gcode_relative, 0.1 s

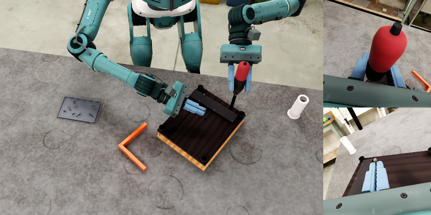R 603 53 882, 39 87 -29, 88 -45 -16, 2. L 646 138 1066, 86 -12 -50, -15 -99 -1, 34. Base. Camera 1181 -144 1830, -54 6 -84, 10 100 0

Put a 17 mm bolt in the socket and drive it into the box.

T1 G91 G1 X6.9 Y21.1 Z2.8 A1.9 B-3.8 C2.7 S0.2
T2 G91 G1 X0.1 Y-0.5 Z-2.6 A0.0 B0.0 C0.0 S10.0
